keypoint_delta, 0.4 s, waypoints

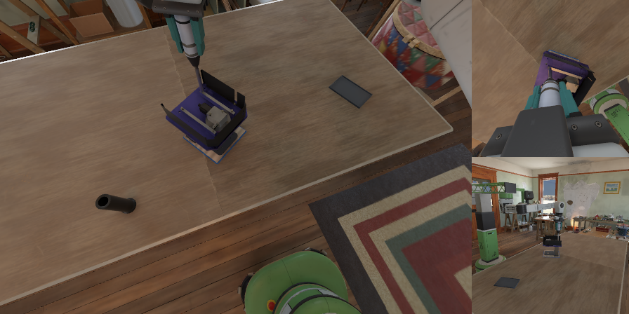R -103 269 381, -1 100 -1, 99 0 -17, 36. Base. Head -20 68. Camera 559, 0 93 37, 100 0 0

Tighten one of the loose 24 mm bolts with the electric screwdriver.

R499502499536501496466500508 B500500500 E499500
